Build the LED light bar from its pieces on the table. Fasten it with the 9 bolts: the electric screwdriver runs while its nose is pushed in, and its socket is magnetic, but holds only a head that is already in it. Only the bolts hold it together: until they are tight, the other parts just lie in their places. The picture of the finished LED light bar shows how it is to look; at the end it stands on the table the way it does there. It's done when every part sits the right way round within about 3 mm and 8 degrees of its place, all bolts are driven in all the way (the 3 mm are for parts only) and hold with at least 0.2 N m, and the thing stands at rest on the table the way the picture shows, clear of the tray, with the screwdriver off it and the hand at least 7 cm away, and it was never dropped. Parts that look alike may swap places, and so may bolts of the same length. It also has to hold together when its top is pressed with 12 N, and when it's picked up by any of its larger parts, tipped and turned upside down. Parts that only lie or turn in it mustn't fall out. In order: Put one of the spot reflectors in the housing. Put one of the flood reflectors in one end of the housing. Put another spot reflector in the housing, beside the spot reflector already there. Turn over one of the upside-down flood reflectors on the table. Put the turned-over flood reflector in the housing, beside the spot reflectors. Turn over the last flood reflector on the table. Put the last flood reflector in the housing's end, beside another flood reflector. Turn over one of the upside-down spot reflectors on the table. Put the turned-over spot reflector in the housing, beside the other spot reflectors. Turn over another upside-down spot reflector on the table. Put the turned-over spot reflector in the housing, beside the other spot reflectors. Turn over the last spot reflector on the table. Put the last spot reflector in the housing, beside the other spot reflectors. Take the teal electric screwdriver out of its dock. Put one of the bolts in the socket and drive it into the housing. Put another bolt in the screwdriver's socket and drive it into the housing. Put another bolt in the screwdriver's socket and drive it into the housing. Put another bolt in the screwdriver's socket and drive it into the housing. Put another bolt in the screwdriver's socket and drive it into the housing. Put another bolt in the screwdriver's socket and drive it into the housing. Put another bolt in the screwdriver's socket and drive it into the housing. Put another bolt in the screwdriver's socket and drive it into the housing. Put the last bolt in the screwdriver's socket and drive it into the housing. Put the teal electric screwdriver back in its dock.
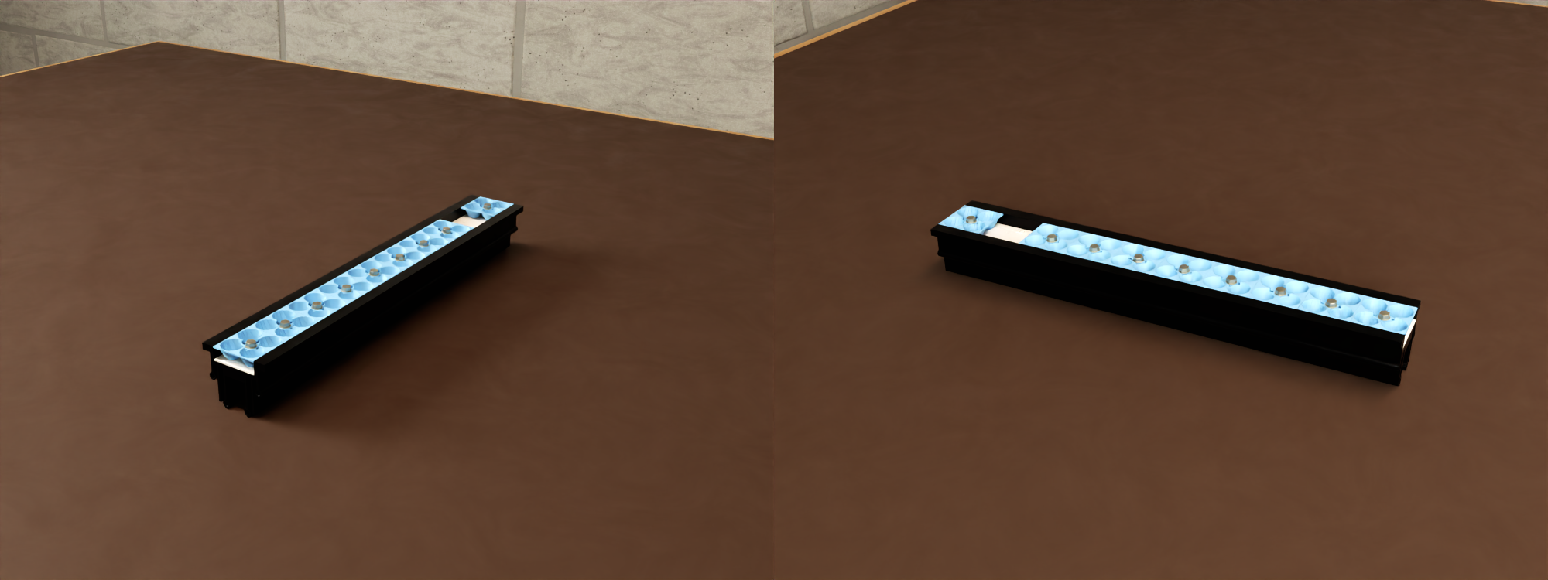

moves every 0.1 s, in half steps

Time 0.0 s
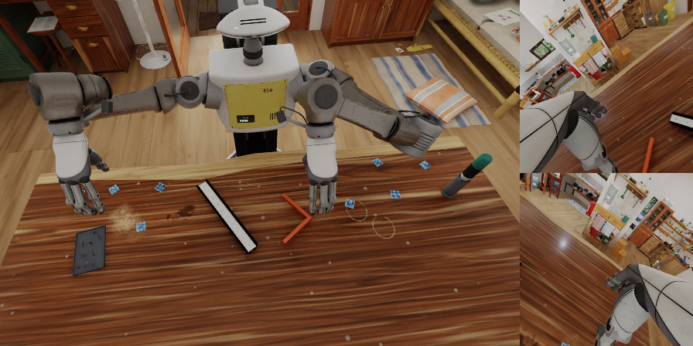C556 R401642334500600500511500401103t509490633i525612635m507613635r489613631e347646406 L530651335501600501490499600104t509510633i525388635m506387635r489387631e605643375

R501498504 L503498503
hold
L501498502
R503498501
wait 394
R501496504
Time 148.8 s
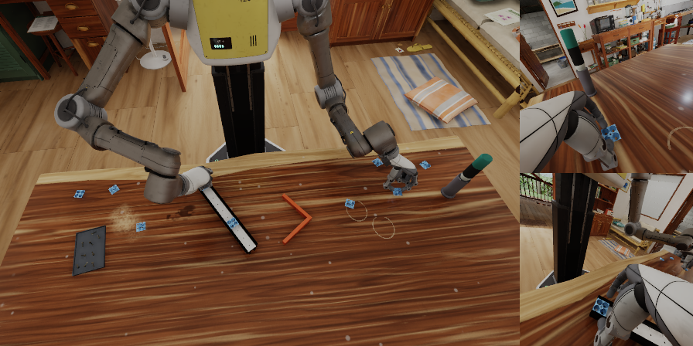C556 R442701371484596522577498564024t515523622i517579624m507547580r489543571e366639395 L619711369497594465400499506011t516469623i518430623m507453572r489454563e567686471

R422494499501484502500 L460462492500520500500t499496499
R405494499501482502500 L446456488500526500500t499496499
R398496497501480502500 L441456485500530500500t499496499
R398498497501478504500 L440462483500532500500t499496499e515494501
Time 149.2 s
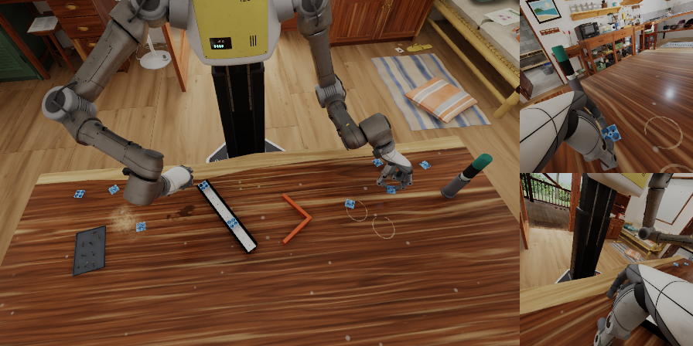C556 R423700370481596520568498574024t515523622i517579624m507547580r489543571e358634398 L608703366491594466403499524011t516469623i518430623m507453572r489454563e568686472

R398498497501478504500 L442468483498532501500t499496499
R398498497501478504500 L442480483498532501500t499496499
R396498497501478504500 L440490483501532502500t499496499
R396496497501478504500e474468510 L441496485501532502500t499496499
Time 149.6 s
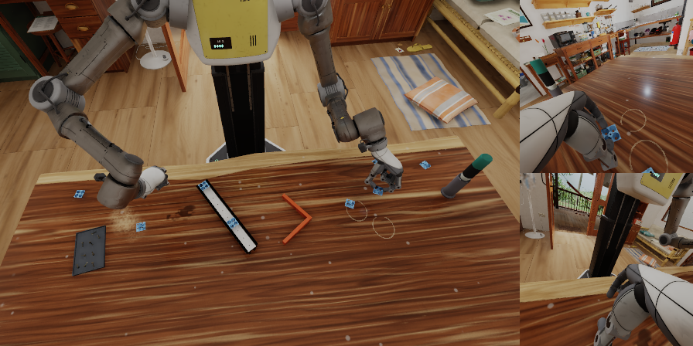C556 R404700369477596518557498582024t515522622i517579624m507547580r489543571e351629403 L597699363485594468410500543011t516469623i518430623m507453572r489454563e570685473

R396494497501480504500e474452504 L441498485498532501500t499496499
R396494495501480504500 L441500485498532501500t499496499
R394498498499478504500 L443500485499532503500t499496499e515494495
R397500499500478506500e482464508 L442500483499532503500t499496499
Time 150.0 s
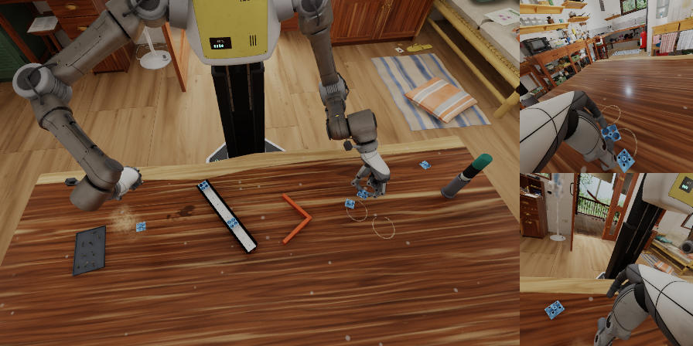C556 R379700368472595514542499591024t515522622i517579624m507547580r489543571e345621406 L582699359477594474424499565011t516469623i518430623m507453572r489454563e572684473

R399498499500478506500e484458503 L442500483498530501500t499496499
R398496497499478504500 L440500481498530501500t499496499
R397498499499478504500 L438498482501532502500t499496499
R399508499499478504500 L440498483501532502500t499496499
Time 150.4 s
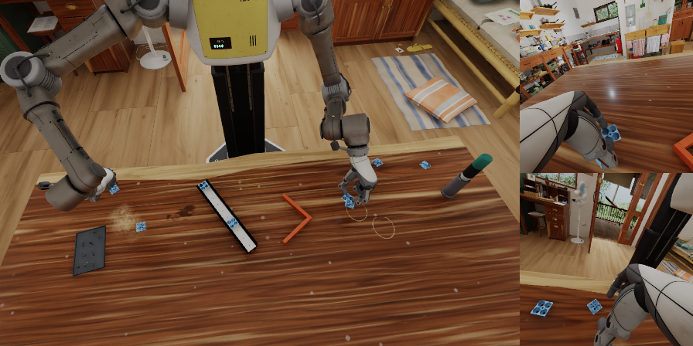C556 R357700367468594510528499596024t515522622i517579624m507547580r489543571e341614408 L568699355471594479440499580011t516469623i518430623m507453572r489454563e574683470

R403522499499480504500 L442500483498532501500t499496499
R409532497499482504500 L441500481498532501500t499496499
R416538499499482504500 L442498483499532503500t499496498
R435536500499484503500 L440496483499532503500t499496498
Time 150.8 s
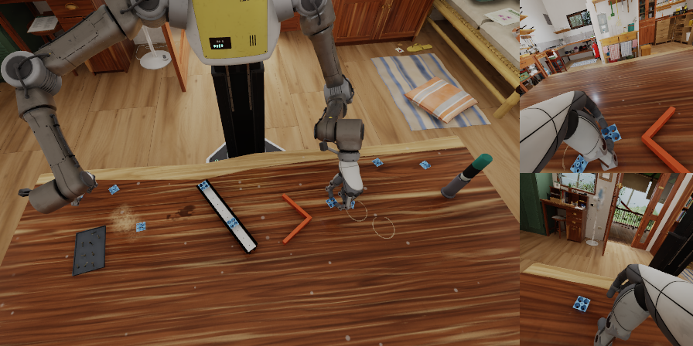C556 R338706366466594506514499599024t515522622i517579624m507547580r489543571e340616411 L555699351467593486460500592011t516469623i518430623m507453572r489454563e576682466

R456526501499488503500 L443496487499532503500t499496499
R477512501 L441496485501532502500t499497499
R492504502 L440498483500532500500t498497499
L440498481498532501500t498497499
